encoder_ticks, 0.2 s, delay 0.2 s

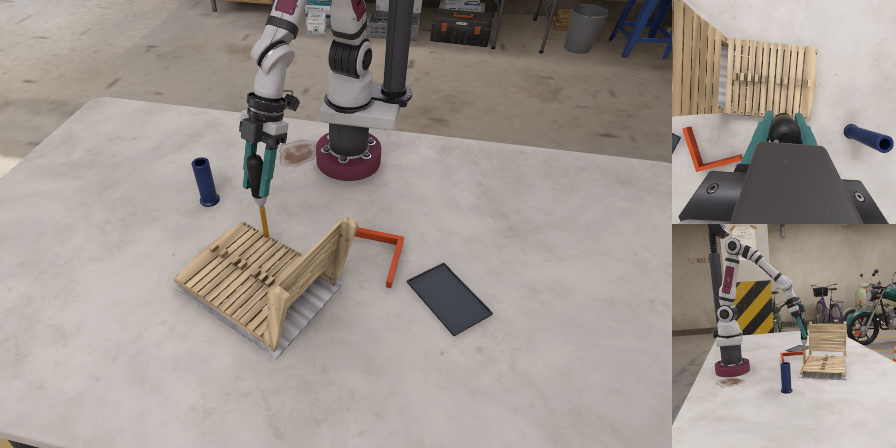R joints 16 7 128 -14 30 5, 351 -111 182, 30 -14 -94, -40 -92 1, 31. Camera 993 191 765, -69 -16 -70, -22 98 -1
2228,2123,3500,1890,2393,2107,31

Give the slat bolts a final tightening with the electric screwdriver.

2229,2127,3504,1892,2385,2110,0
